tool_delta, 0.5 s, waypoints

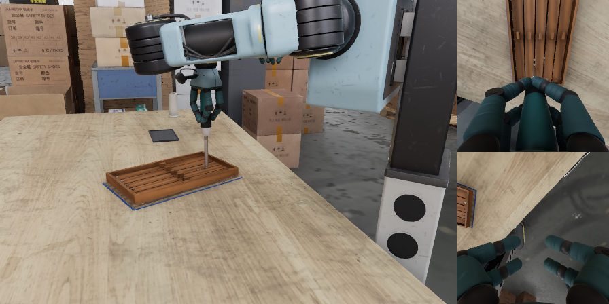R 143 133 1295, 0 100 0, 50 0 87, 30, tips 19 -23 109, 19 23 109, -19 23 109, -19 -23 109. L -54 242 1001, 2 100 0, -63 1 78, 0, tips 21 5 128, 19 -8 130, -19 -2 128, -19 9 131. Base. Camera 411, 1 32 95, 100 -2 0

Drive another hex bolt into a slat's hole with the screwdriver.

R500500500500500500501t500500500i500500500m500500500r500500500 L500499504499500500500t497494497i500516492m500509495r500483491 B500500500
